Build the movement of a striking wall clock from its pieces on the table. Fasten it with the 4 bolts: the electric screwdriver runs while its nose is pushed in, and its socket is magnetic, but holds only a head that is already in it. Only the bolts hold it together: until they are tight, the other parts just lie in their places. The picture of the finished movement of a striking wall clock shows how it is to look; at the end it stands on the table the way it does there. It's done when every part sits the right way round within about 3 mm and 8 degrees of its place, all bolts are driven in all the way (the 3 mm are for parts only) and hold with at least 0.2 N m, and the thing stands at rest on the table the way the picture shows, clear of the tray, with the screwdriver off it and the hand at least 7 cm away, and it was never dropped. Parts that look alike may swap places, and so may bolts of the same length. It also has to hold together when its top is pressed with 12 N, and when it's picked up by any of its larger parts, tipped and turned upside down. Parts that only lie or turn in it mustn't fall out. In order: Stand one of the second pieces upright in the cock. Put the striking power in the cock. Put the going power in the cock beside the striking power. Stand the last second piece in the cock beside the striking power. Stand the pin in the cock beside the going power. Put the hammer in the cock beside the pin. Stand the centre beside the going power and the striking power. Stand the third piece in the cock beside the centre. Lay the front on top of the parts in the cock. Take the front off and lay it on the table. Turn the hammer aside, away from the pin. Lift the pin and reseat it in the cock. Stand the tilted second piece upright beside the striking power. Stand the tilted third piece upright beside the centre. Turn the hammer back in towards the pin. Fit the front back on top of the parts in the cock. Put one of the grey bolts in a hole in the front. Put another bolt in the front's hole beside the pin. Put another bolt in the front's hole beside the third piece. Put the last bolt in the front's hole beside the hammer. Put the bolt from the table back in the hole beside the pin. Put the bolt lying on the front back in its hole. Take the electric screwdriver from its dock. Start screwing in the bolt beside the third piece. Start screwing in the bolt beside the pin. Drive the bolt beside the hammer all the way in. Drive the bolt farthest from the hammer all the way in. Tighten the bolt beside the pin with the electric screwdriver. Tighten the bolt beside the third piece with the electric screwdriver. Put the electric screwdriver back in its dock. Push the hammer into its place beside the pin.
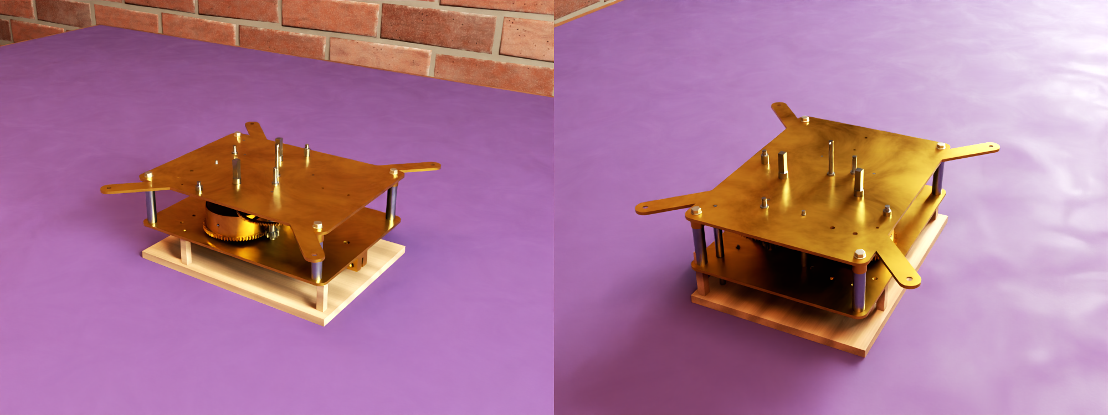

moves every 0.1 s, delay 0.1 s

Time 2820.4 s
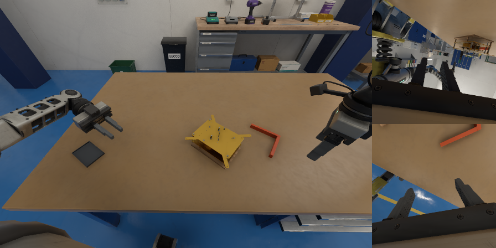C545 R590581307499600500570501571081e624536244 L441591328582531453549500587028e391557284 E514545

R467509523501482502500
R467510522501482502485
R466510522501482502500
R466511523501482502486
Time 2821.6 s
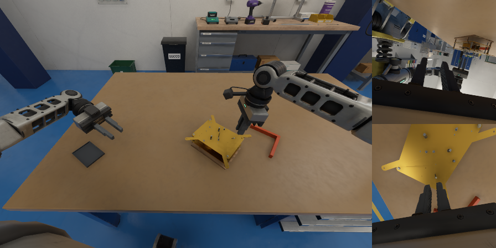C545 R549595335491600500498500600012e596544278 L441591328582531453549500587028e391557284 E514545

hold
hold
hold
hold
hold
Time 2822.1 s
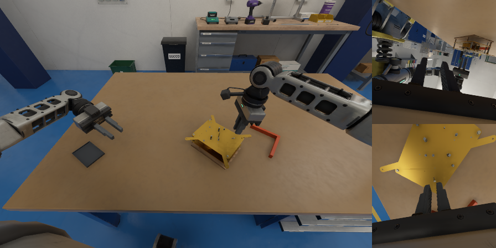C545 R548596336491600500496499600012e596545278 L441591328582531453549500587028e391557284 E514545

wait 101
R501507501
R502517501
R503522501
R504520501
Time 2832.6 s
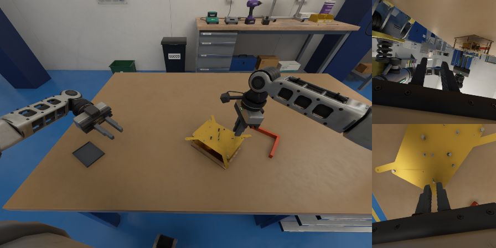C545 R548600336491600500496499600012e596546278 L441591328582531453549500587028e391557284 E514545

R503515501
R501511500
R500506500
hold
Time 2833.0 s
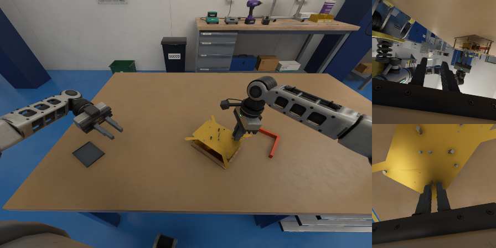C545 R549606336491600500496499600012e595549277 L441591328582531453549500587028e391557284 E514545

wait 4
R500501500
R501502500
R501503499
hold
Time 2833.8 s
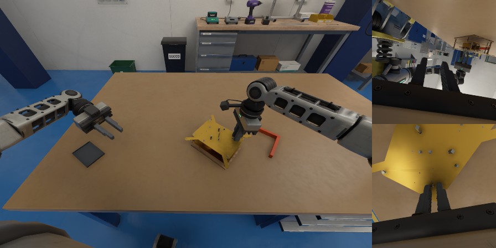C545 R549607336491600500496499600012e595550277 L441591328582531453549500587028e391557284 E514545

hold
R500501500499500500488
hold
hold
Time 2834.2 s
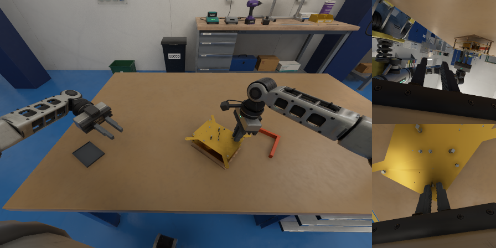C545 R550607336491600500496500600012e595550277 L441591328582531453549500587028e391557284 E514545

hold
hold
hold
hold
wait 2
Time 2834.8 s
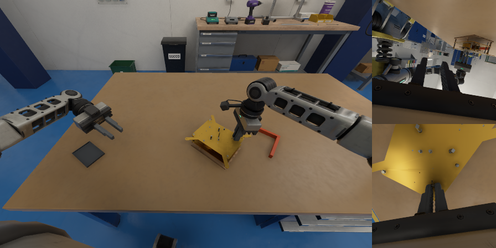C545 R550607336491600500496500600006e595550277 L441591328582531453549500587028e391557284 E514545

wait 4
R500497500
R500492500
R500485500
R500481499
R500479500
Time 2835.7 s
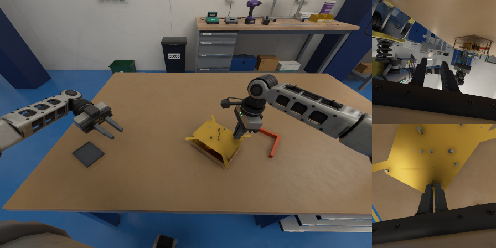C545 R550604336491600500496500600006e595548277 L441591328582531453549500587028e391557284 E514545

R500480500e503488502
R501487500
R501495500
hold
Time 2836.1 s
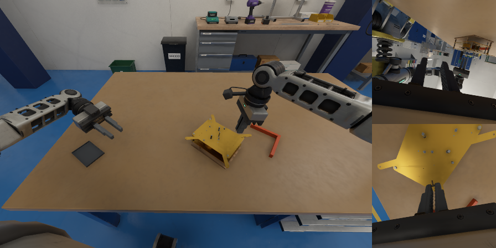C545 R550595336491600500496500600006e597543278 L441590328582531453549500587028e391556283 E514545

hold
hold
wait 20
R500500501502498500500
R501500501506493500500
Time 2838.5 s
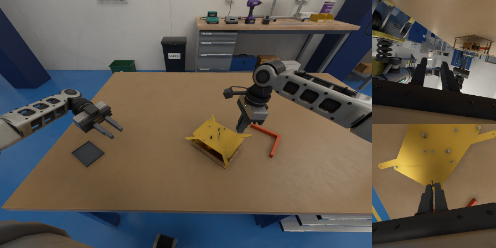C545 R550595336491600500496500600006e597543278 L441590328582531453549500587028e391556283 E514545

R501501501509489500500
R501501501511487500500
R502501501512486500500
R502501501512486499500
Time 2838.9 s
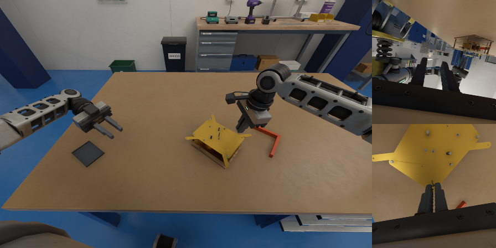C545 R550595336490599513479485597006e600544274 L441590328583531453549500587028e391556283 E514545

R502501501512486498500
R502500501512486498500
R502500501512486497500
R502500501513487497500
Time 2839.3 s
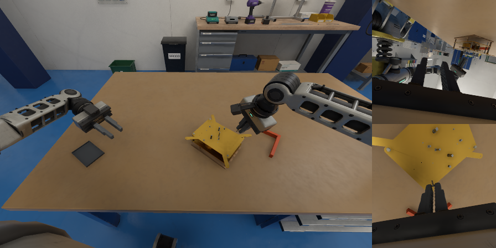C545 R551595337489595529459469586006e606545269 L441590328583531453549500587028e391556283 E514545

R501500501513487496500
R502500501512487495500
R502500501512487495500
R502500501513488495500
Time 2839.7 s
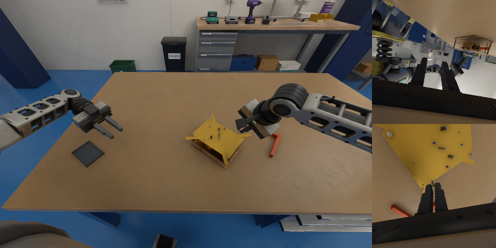C545 R552595337488589544441458569006e610546264 L441590328583531453549500587028e391556283 E514545

R502499501513488494500
R502499501512488493500
R502500501512489493500
R502500500513489492500
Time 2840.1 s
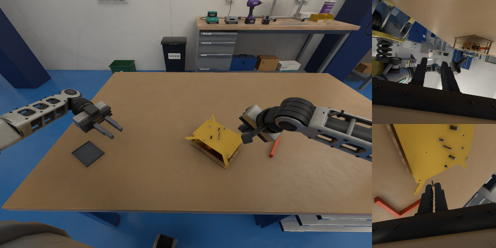C545 R553595338486581558425453548006e614547259 L441590328583531453549500587028e391556283 E514545

R502500500513489492500
R501500500513490492500
R502499500513490491500
R502499500513490490500
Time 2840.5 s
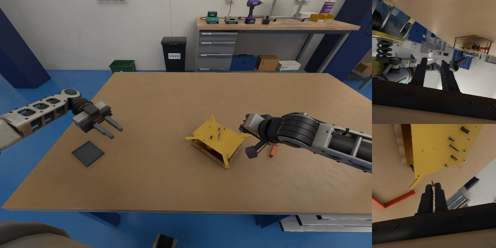C545 R553595338485571569415455528006e617549254 L441590328582531453549500587028e391556283 E514545

R502500500513491490500
R502499501513492490500
R502498501513492490500
R502498500513492489500
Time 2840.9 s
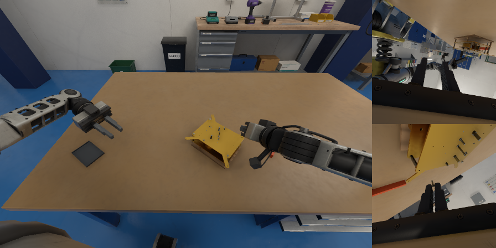C545 R554595338485557581406467505006e618551250 L441590328583531453549500587028e391556283 E514545

R502499500513493489500
R502499500513494489500
R502499500513494488500
R502499500513495488500
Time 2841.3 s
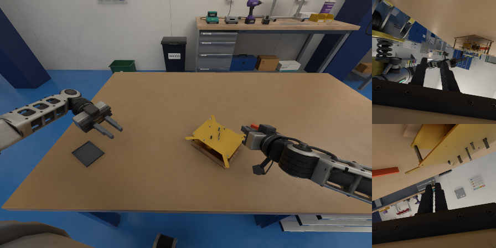C545 R555594338484543589402485490006e619554246 L441590328582531453549500587028e391556283 E514545

R502503500511496490500
R501512499507497493500e497508497
R500516499
R499509500501500499500
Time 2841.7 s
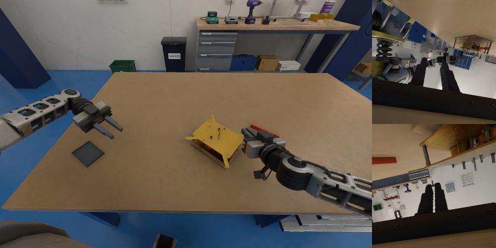C545 R556598338484532593401500483006e619558244 L441590328583531453549500587028e391557283 E514545

R500503500
hold
hold
R500500500
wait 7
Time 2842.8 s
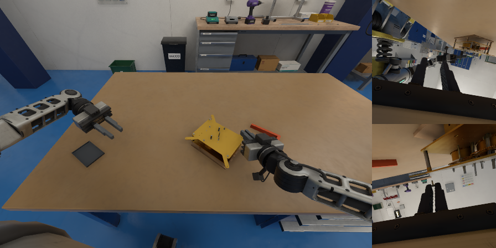C545 R556599338485532593401500484006e618559244 L441591328582531453549500587028e391557283 E514545

R500501500
R501506500
R501509500
R501508500
R500505500
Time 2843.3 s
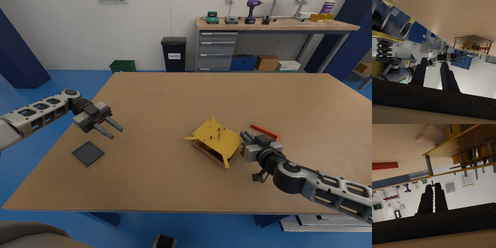C545 R556601338485532593401500484006e618560244 L441591328582531453549500587028e391557283 E514545

hold
R500500500
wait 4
R500501500
R500503500
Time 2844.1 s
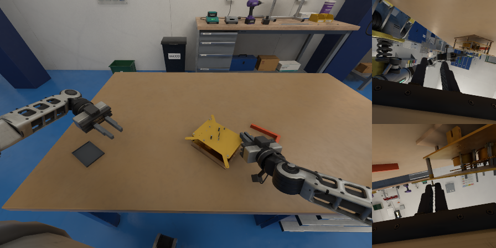C545 R556602338485532593401500484006e617561243 L441591328582531453549500587028e391557283 E514545

R500504500
R500503500
R500503500500500500500
hold
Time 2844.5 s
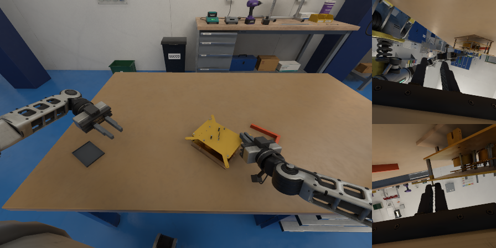C545 R556603338485531594401500484006e617562243 L441591328582531453549500587028e391557284 E514545

hold
hold
hold
hold
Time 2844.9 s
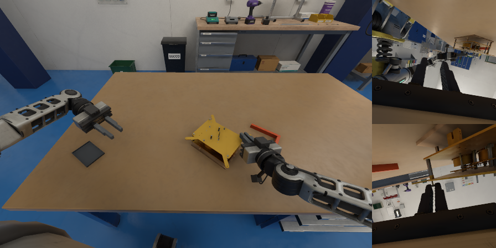C545 R556603338485531594401500484006e617562243 L441591328583531453549500587028e391557284 E514545

R500502500
R500500500
hold
R500499499
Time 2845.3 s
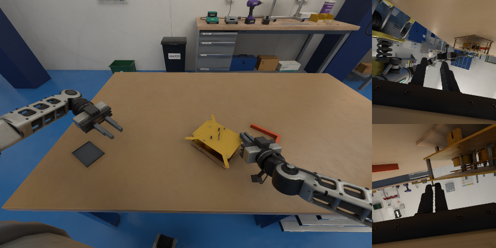C545 R556603338485531594401500484006e617562243 L441591328582531453549500587028e391557283 E514545

R500500499
R499501499
R499502500
R500502500
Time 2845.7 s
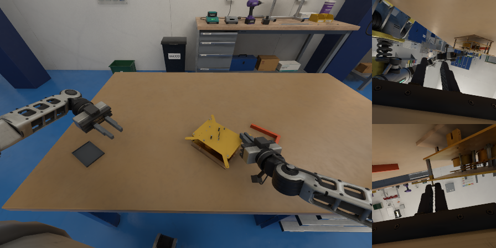C545 R556603338485531594401500484006e617562243 L441591328582531453549500587028e391557283 E514545

R500503500
hold
hold
hold
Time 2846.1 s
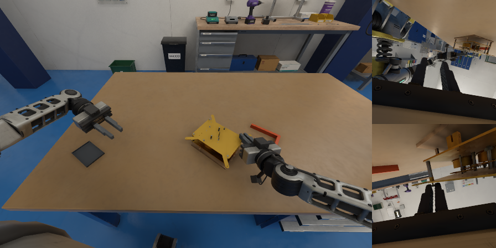C545 R556604338485531594401500484006e617562243 L441591328582531453549500587028e391557283 E514545

hold
hold
hold
R500501500
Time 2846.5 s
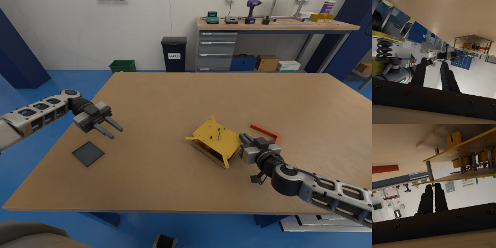C545 R556604338485532594401500484006e617562243 L441591328582531453549500587028e391557283 E514545

R500502500
R500503500
R501502500
hold
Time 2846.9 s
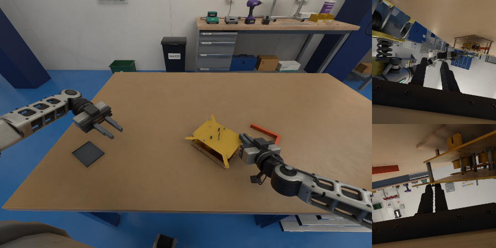C545 R556604338485531594401500484006e617562243 L441591328582531453549500587028e391557284 E514545

hold
R500502501
hold
hold
R500501501
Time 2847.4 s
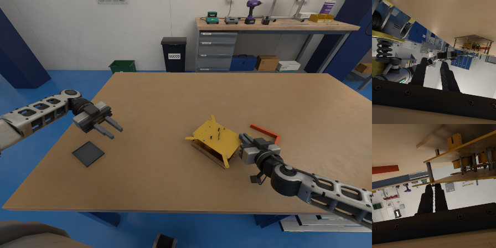C545 R556604338485531594401500484006e617563243 L441591328582531453549500587028e391557284 E514545

hold
hold
R499501500
hold
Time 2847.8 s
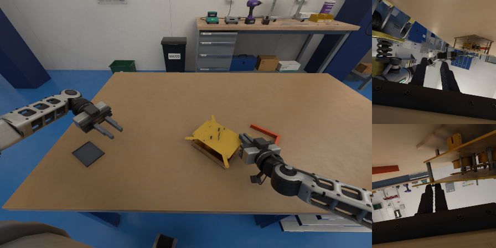C545 R556604338485531594401500484006e617562243 L441591328582531453549500587028e391557284 E514545

hold
hold
hold
hold
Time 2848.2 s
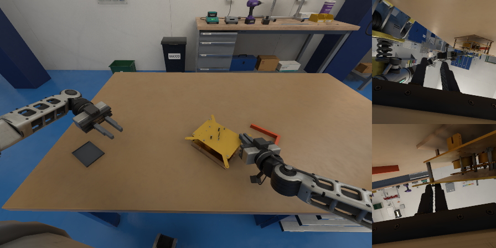C545 R556604338485531594401500484006e617563243 L441591328582531453549500587028e391557284 E514545

R499502499
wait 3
R500502499
hold
R501502499
hold
hold
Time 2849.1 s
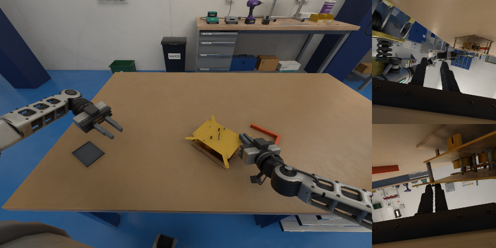C545 R556604338485531594401500484006e617563243 L441591328582531453549500587028e391557284 E514545

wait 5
R500501500
hold
hold
R500501500500500500515
R500501500500500500506
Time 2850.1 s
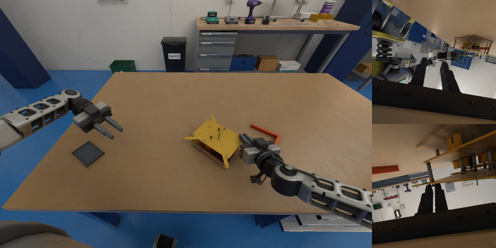C545 R556604338485531594401500484006e617563243 L441591328582531453549500587028e391557284 E514545

hold
hold
hold
hold
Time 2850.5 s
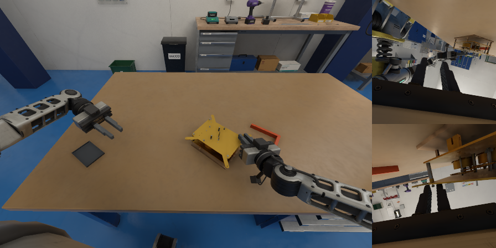C545 R556604338484531594401500484012e617563243 L441591328582531453549500587028e391557284 E514545

hold
hold
R500497500
R500493499
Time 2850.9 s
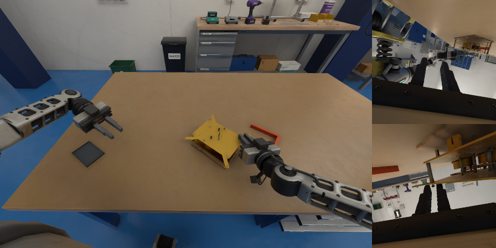C545 R556604338485531594401500484012e617563243 L441591328582531453549500587028e391557283 E514545

R501487497500500500507
R502482494
R503477491500500500511
R503475488
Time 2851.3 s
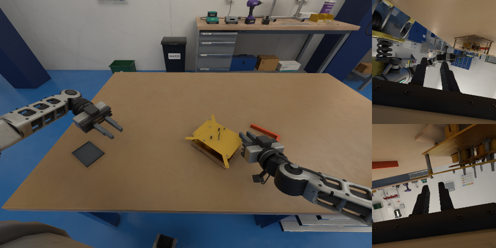C545 R556599336485531594401500484019e618560242 L441591328582531453549500587028e391557283 E514545

R502480489
R501490495
R500498499
hold
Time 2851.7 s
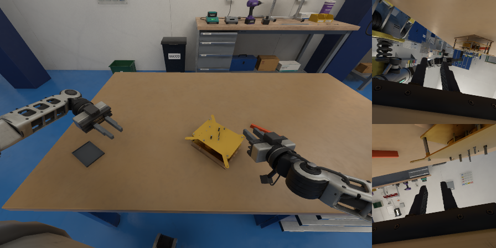C545 R557591332485531594401500484028e622555239 L441591328583531453549500587028e391557284 E514545

R500500500
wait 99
L500493500
L499484501
L499478501
